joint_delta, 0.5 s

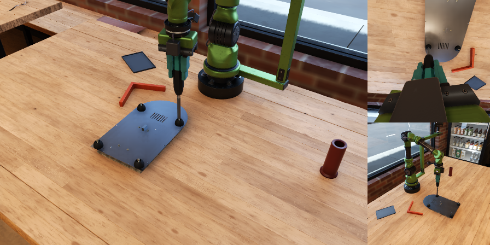R joints -7 -5 -2 119 -22 78 -34, 294 24 211, 0 0 -100, 30 -95 0, 28. Camera 968 527 720, -63 -45 -63, -58 81 0

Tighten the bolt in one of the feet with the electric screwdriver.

R500505500497501499499473
